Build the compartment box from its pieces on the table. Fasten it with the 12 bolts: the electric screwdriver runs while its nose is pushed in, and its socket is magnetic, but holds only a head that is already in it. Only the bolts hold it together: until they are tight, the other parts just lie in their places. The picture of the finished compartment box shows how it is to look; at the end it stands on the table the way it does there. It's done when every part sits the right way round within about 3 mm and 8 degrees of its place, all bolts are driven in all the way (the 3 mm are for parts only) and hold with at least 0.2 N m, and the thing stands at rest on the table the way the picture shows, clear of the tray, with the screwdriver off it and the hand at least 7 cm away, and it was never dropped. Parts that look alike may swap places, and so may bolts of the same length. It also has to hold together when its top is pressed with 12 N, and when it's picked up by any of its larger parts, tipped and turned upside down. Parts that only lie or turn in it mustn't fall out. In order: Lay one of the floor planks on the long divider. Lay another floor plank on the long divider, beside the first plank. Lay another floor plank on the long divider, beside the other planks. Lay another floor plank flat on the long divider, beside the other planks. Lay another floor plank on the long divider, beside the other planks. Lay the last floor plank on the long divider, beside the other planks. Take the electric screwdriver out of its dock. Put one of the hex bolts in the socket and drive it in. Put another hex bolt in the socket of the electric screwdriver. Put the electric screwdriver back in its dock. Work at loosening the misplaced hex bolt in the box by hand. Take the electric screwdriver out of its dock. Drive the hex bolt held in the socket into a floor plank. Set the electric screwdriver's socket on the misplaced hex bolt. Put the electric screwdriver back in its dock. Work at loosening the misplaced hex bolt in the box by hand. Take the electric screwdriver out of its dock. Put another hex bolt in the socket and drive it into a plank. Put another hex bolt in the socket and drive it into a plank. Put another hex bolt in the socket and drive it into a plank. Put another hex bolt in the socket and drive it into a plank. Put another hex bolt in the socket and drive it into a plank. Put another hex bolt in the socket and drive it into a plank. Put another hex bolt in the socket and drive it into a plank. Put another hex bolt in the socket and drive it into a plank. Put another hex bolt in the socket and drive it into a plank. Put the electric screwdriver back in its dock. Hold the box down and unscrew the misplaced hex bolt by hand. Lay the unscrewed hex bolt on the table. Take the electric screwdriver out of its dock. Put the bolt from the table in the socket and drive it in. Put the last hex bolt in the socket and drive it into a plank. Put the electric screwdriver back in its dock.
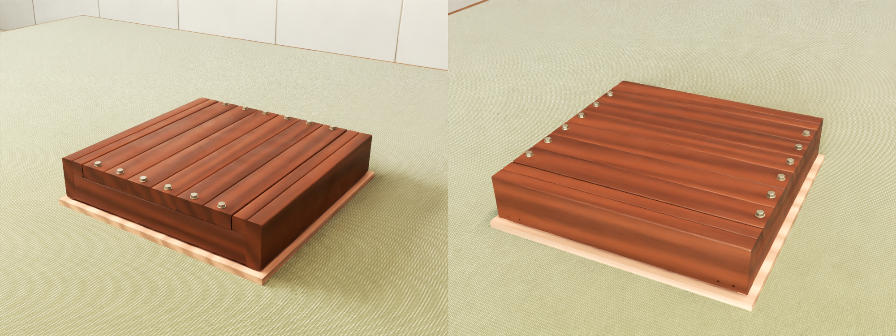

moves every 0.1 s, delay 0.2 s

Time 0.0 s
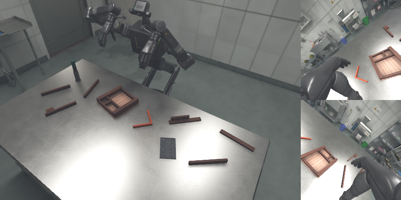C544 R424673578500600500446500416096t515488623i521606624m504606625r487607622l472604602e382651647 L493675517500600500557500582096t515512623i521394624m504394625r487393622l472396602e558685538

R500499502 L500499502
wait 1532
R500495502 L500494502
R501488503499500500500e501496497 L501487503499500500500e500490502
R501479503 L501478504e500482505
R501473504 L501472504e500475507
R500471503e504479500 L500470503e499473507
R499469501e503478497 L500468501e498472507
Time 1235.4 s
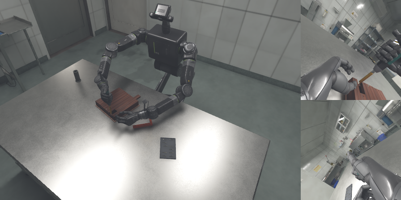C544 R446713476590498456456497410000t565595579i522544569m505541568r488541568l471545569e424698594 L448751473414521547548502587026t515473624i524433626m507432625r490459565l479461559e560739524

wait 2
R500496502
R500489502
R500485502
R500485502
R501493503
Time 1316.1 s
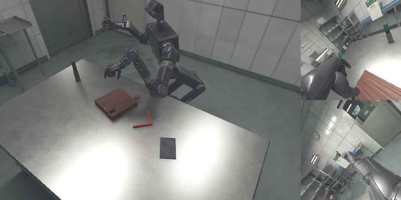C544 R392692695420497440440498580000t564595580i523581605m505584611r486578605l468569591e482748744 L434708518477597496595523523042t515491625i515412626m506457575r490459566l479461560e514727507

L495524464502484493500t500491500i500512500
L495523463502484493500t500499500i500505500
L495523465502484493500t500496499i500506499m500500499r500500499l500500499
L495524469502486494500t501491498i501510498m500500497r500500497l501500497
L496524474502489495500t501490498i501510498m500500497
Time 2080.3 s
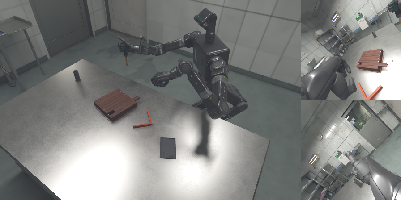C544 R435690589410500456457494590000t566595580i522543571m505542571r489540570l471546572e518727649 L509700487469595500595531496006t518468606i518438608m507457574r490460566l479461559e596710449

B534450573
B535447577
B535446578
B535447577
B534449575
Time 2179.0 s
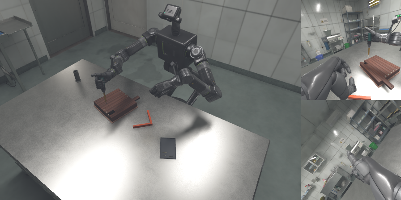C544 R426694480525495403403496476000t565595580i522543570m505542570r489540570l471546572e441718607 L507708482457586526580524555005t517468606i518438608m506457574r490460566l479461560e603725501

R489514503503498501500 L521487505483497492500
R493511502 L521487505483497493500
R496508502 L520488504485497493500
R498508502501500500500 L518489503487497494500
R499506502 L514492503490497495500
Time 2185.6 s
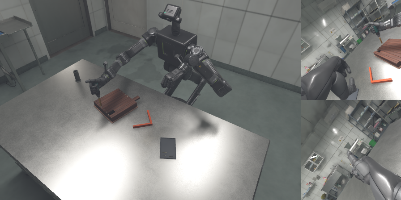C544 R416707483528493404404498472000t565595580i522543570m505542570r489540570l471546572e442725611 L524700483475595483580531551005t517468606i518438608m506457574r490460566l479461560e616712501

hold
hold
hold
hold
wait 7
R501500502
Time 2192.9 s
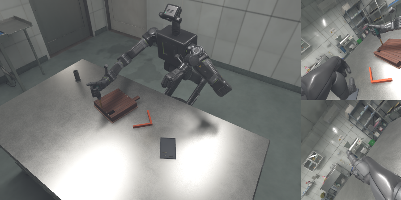C544 R417712483528495404404498472000t566595580i522543570m505542570r489540570l471546572e444728610 L524700483475595483580531551005t517468606i518438608m506457574r490460566l479461560e615712501

hold
hold
hold
R499507502
hold
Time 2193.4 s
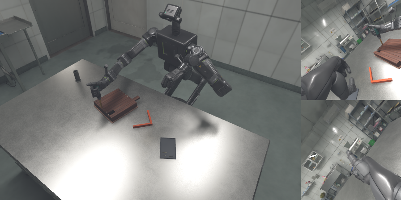C544 R417712483528495404404498472000t566595580i522543570m505542570r489540570l471546572e444728610 L524700483475595483580531551005t517468606i518438608m506457574r490460566l479461560e615712501

R498508502i500501496m500501496
Rr499500496
hold
hold
hold
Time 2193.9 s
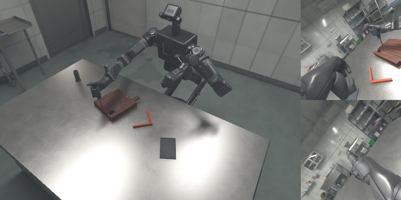C544 R417712483528495404404498472000t566595580i522543570m505542570r488540570l471546572e445728610 L524700483475595483580531551005t517468606i518438608m506457574r490460566l479461560e615712501

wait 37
R498506502
R498499502
R499489502
R500478502
R501468502
R502465503
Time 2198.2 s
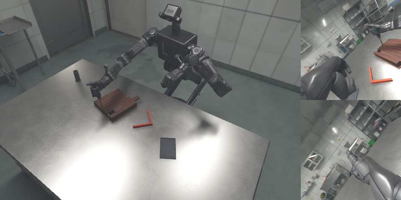C544 R416711482528495404404499472000t565595580i522543570m505542570r488539570l471546572e444728610 L524700483475595483580531551005t517468606i518438608m506457574r490460566l479461560e615712501

R501471502r500501496
R500479501e493482499
R499487501
R499494502
hold
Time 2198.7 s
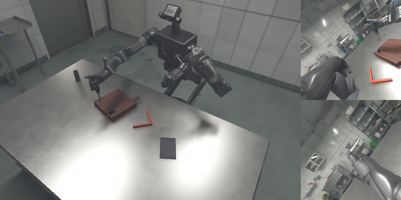C544 R417697483528493404404499472000t565595580i522543570m505542570r488539569l471546572e440720610 L524699483475595483580531551005t517468606i518438608m506457574r490460566l479461560e616712501

hold
hold
hold
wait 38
B499501498
B496506492
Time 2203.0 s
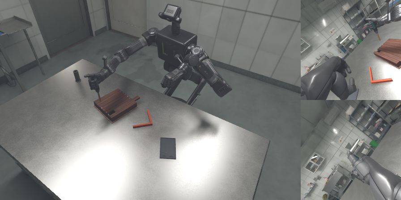C544 R417696483528493404404499472000t565595580i522543570m505542570r488539569l471546572e440718610 L524700483475595483580531551005t517468606i518438608m506457574r490460566l479461560e616712501

B492513482
B487521471
B482528461
B478535451
B475542442
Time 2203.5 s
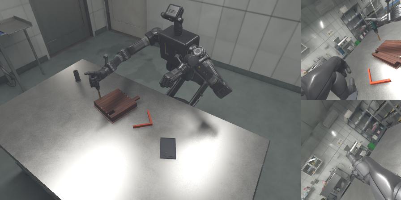C544 R415696490522493403402499478000t565595580i522543570m505542570r488539569l471546572e445718614 L522700484474595484583531546005t517468606i518438608m506457574r490460566l479461560e616712497

B472547435
B470552429
B469555425
B467557422
B466559420
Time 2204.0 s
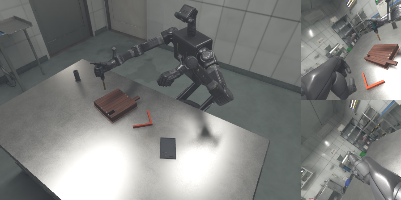C544 R415696519499493400400499501000t565595580i522543570m505542570r488539569l471546572e471718631 L518699487471595491592531525005t517468606i518438608m506457574r490460566l479461560e612712479

B466559419
B468557421
B469555424
B470552429
B472548435
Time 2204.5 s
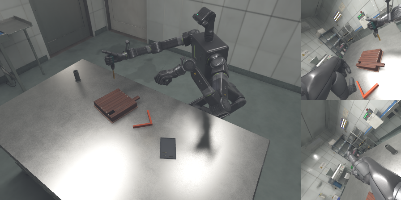C544 R425696552470493405405499531000t565595580i522543570m505542570r488539569l471546572e511718644 L514699492469595500595531497005t517468606i518438608m506457574r490460566l479461560e601712457

B475542442
B478536450
B482528460
B487521470
B492513481
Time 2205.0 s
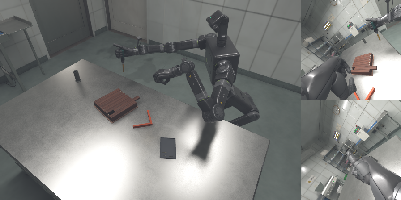C544 R438696574450493414414499551000t565595580i522543570m505542570r488539569l471546572e544718645 L512700497470595507592531477005t517468606i518438608m506457574r490460566l479461560e588712443

B496506492
hold
hold
hold
hold
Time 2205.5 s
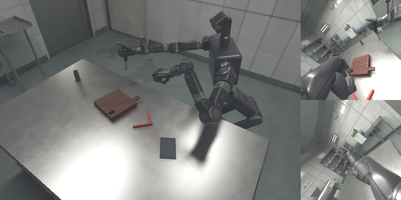C544 R441696579445493417416499555000t565595580i522543570m505542570r488539569l471546572e553718644 L511700498470595508591531472005t517468606i518438608m506457574r490460566l479461560e584712440

hold
hold
hold
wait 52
L501500499t500499500
L502504492499502499500t500497499i500503499m500500499r500500499l500500499
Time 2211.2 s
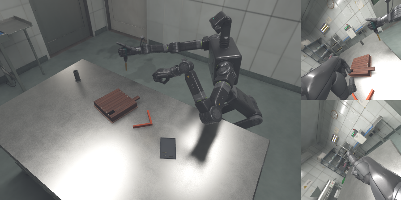C544 R441696579445493416416499555000t565595580i522543570m505542570r488539569l471546572e553718644 L511700498470595508591531472005t517468606i518438608m506457574r490460566l479461560e584712440

L502508482498505498500t501496498i501504498m500500497r500500497l500500497
L503513473498507498500i501504498m500500497
L504518466498509497500t500498499m500500497r500500497l501500497
L505521462497510496500m500500497r500500497l501499498
L505522459496511496500t500499500i500501500m500500497r500500497l500499498e533494490
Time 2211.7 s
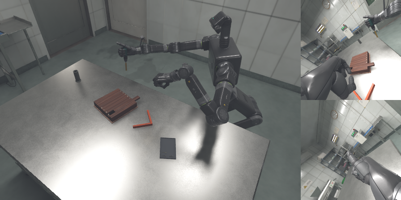C544 R441696579445493416416499555000t565595580i522543570m505542570r488539569l471546572e553718644 L511703491473596508590528466000t518464605i519442606m507457572r490460563l479461557e592711436

L504523457496511496500t499502502i499498502m500500505r500500502l500501503
L503524455497511496500l500501503
L503524456497511495500t500502501r500500503
L503524457496512495500r500500502l500500502
L503523456495512496500t500501500
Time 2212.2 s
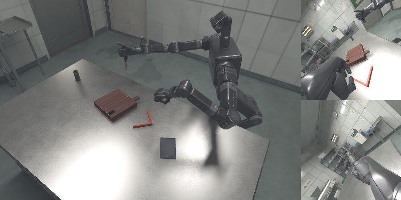C544 R441696579445493416416499555000t565595580i522543570m505542570r488539569l471546572e553718644 L514717467482598507582519447001t517465606i518441608m507457574r491460563l479461558e607711432

L503524456495512496500r499500502
L503524457496511496500
L504525457496511496500
L504525456496511495500
L503524456495511495500
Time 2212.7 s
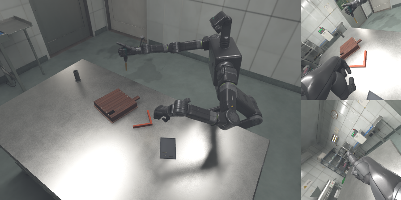C544 R441696579445493416416499555000t565595580i522543570m505542570r488539569l471546572e553718644 L515730444491600504571509430002t517466606i518440608m507457575r490460566l479461559e606713432

L503524456495512496500
L504524458496511496500
L505524463496510496500
L504525469496509497500
L502527478497507498500
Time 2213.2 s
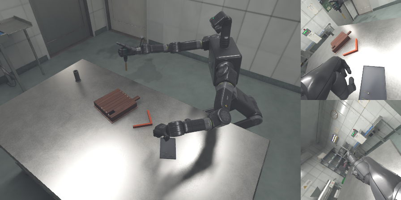C544 R441696579445493416416499555000t565595580i522543570m505542570r488539569l471546572e553718644 L517743423498600499557500418002t517466606i518440608m507457575r490460566l479461559e596713435

L501528486498504498500
L501527493498502499500
L501523497
L502517499
L501510501499500500500
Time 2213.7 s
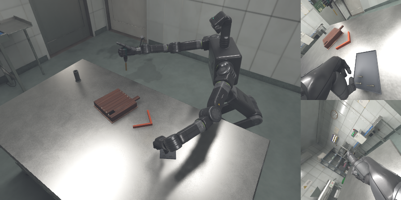C544 R441696579445493416416499555000t565595580i522543570m505542570r488539569l471546572e553718644 L517759412502600496548495412002t517466606i518440608m507457575r490460566l479461559e584712440

hold
hold
hold
hold
hold
hold
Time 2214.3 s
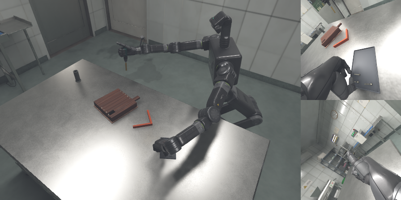C544 R441696579445493416416499555000t565595580i522543570m505542570r488539569l471546572e553718644 L517763412502600495548495412002t517466606i518440608m507457575r490460566l479461559e583714441

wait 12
L505501504
L509504508500501500500
L510506508
L506507505
L502507502
L501507501
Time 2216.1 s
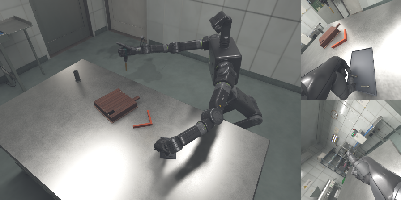C544 R441696579445493416416499555000t565595580i522543570m505542570r488539569l471546572e553718644 L520765413503600495547494412002t517466606i518440608m507457575r490460566l479461559e588717439

L501504501
L502502501
hold
L502500502
L501500502
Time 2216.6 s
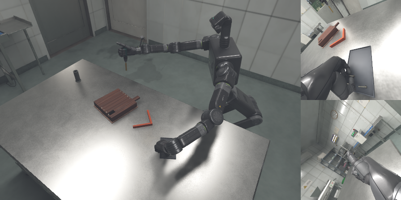C544 R441696579445493416416499555000t565595580i522543570m505542570r488539569l471546572e553718644 L520768414503600495547495412002t517466606i518440608m507457575r490460566l479461559e588718440

hold
hold
hold
hold
Lt500498500i500502500e495506504
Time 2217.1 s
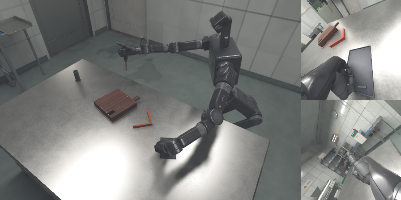C544 R441696579445493416416499555000t565595580i522543570m505542570r488539569l471546572e553718644 L520768414502600495547495412002t517466606i518441608m507457575r490460566l479461559e588718440

Lt500495500i500504500
Li500505500
Li500504501
Li500504500
Lt500498500i500504500
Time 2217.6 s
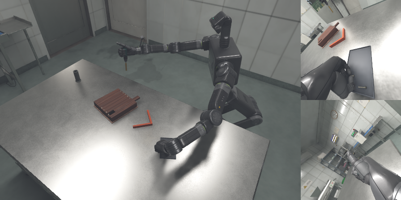C544 R441696579445493416416499555000t565595580i522543570m505542570r488539569l471546572e553718644 L520769414502600495547495412000t517462606i519444607m507457575r490460566l479461559e587720441

Lt500497500
Lt500499499i500501500m500499499
Lt501497497i501503498m500499498r500499498l500499499
Lt501495496i501505497m500500497r500500497l501500497
Li501505497m500500497l501500497
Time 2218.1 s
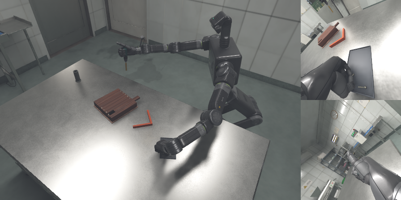C544 R441696579445493416416499555000t565595580i522543570m505542570r488539569l471546572e553718644 L520768414502600495547495412000t517461607i519447608m507457574r490460566l479461559e587719441

Lt501494497m500500497r500500497l501500497
Lm500500497r500500497
Lm500500497r500500497l500500498
L501497501t500495498m500500497r500499497l500500498
L502495501t500496498i501504498m500500497l500499498
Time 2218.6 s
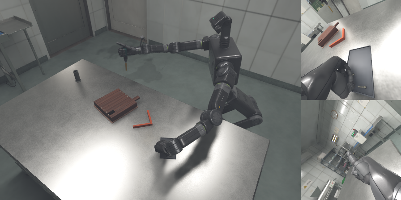C544 R441696579445493416416499555000t565595580i522543570m505542570r488539569l471546572e553718644 L520769414503600495547495412000t518461606i519448607m507456570r490460562l479461556e587720441

L502492502m500500497r500499497l501499498
L502489501m500500497r500499498l500499498
L501490501m500499498
L501494501t500497499r500499499l500499499
Lr500498499
